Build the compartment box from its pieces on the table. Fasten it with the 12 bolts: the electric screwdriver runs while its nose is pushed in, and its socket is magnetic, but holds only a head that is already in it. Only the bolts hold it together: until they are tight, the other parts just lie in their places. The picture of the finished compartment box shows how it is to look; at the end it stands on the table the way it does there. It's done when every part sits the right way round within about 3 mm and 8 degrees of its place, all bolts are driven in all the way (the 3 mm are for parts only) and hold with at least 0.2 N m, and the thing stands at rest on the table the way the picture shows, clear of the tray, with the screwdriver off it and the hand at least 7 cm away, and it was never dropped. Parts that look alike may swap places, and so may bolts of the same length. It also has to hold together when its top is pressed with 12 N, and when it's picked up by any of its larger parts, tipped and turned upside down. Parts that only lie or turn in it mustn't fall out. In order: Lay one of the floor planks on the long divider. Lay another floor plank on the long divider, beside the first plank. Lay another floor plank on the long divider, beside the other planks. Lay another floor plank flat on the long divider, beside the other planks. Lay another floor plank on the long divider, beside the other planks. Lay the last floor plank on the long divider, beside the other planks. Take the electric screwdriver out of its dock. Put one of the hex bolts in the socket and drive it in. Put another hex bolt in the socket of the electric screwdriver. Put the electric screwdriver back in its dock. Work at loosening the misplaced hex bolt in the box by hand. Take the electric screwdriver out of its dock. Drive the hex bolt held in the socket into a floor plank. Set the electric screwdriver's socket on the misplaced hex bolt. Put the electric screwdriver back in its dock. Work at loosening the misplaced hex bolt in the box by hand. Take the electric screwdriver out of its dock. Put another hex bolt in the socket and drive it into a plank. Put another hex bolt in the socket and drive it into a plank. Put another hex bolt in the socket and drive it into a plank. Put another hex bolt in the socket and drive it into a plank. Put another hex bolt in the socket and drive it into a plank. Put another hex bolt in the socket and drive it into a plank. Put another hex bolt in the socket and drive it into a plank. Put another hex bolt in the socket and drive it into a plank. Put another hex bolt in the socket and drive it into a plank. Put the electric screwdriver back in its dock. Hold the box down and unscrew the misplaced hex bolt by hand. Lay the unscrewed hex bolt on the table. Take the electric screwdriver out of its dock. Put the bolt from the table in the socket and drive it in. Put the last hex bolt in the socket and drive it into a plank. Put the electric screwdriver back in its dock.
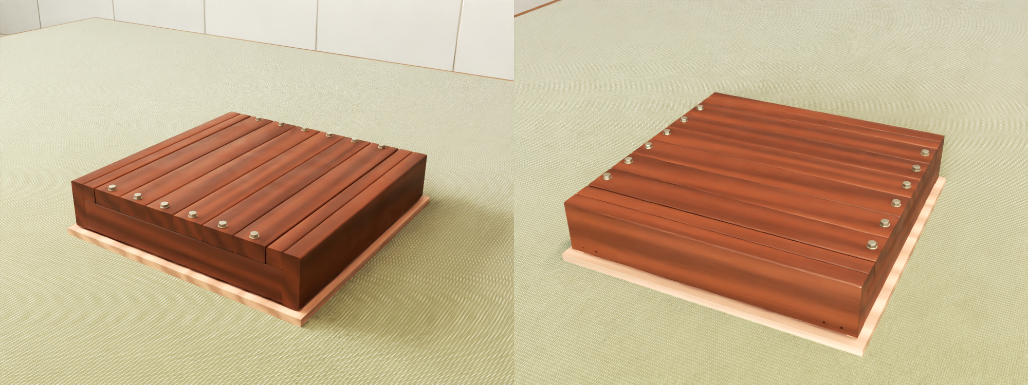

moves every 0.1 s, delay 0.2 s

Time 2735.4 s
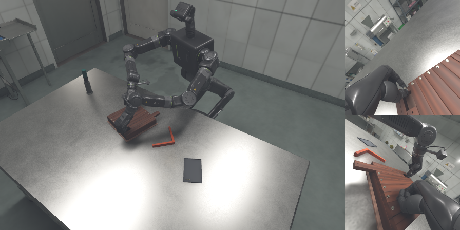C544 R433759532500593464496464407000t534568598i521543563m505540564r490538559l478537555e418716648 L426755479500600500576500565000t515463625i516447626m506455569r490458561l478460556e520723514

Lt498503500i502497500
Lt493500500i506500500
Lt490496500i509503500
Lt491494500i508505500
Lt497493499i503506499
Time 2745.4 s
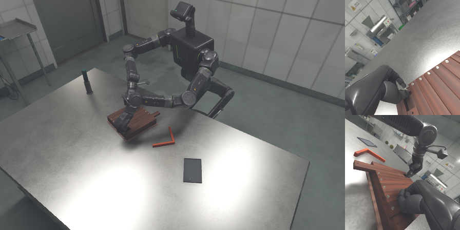C544 R433759532500593464496464407000t534568598i521543563m505540564r490538559l478537555e418716648 L426754479500600500576500565002t516466625i516443626m506455569r490458561l478460556e520722514

Lt491494500i508505500
Lt497493499i503506499
Lt503492499i498508498
Lt506490498i495511497
Lt508494499i495509498
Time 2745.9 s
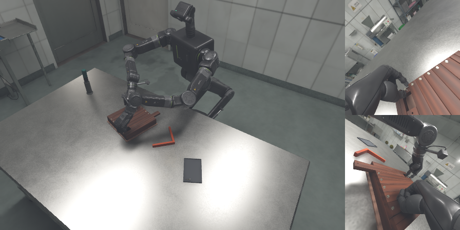C544 R433759532500593464496464407000t534568598i521543563m505540564r490538559l478537555e418716648 L426754480500600500576500565000t508464625i526445626m506455569r490458561l478460556e520722514

hold
Lt507494499
Lt506493498i498506497
Lt506492498i497506497
Lt507491497i497507497
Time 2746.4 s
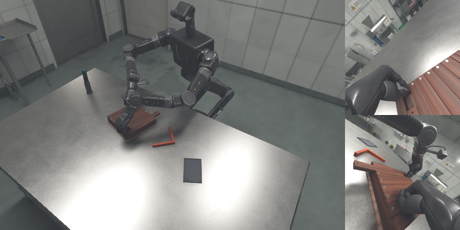C544 R433759532500593464496464407000t534568598i521543563m505540564r490538559l478537555e418716648 L426755479500600500576500565000t511462625i522449626m506455569r490458561l478460556e520723514

hold
Lt507489496i499507497
hold
Lt503499499i499497500
Lt502501499i499495500
